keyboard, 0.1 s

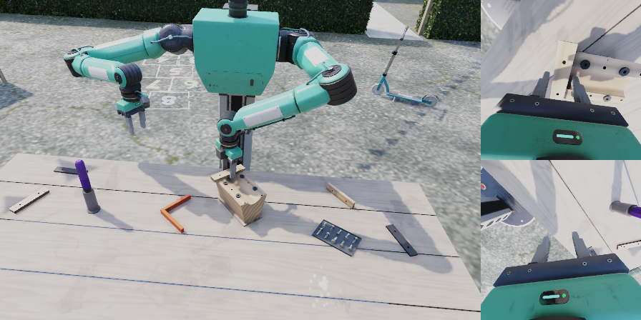R -364 651 1077, 0 100 0, -57 0 -82, 46. L -15 774 988, 1 100 1, 57 0 -82, 45. Base. Camera 1659, 2 59 81, 100 -4 0

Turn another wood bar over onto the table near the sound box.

R> a11 f4 s5 e2 L> r6
